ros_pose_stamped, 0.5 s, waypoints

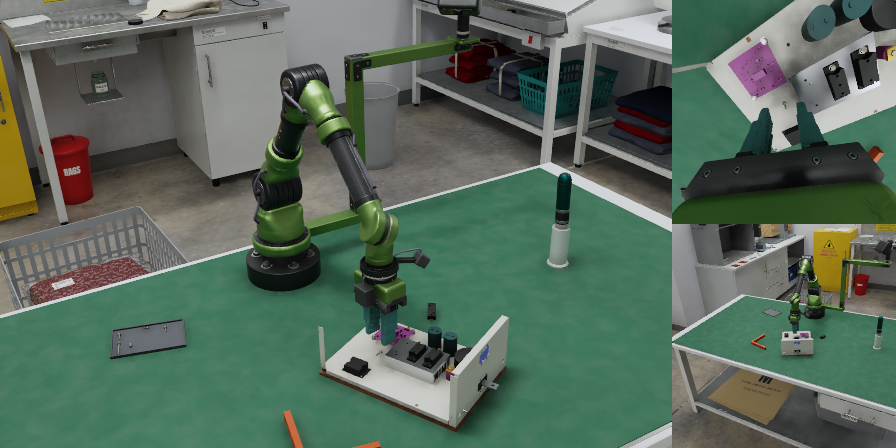R 399 22 67, 0 0 -100, 99 15 0, 36. Camera 1417 -569 905, -79 40 -46, 47 88 -4
pose: {position: {x: 0.3988, y: 0.0221, z: 0.0673}, orientation: {x: -0.652, y: -0.758, z: 0.001, w: 0.001}}
gripper: {position: 0.0358}

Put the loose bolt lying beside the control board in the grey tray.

pose: {position: {x: 0.3991, y: 0.0224, z: 0.0676}, orientation: {x: -0.652, y: -0.758, z: 0.000, w: 0.001}}
gripper: {position: 0.0258}
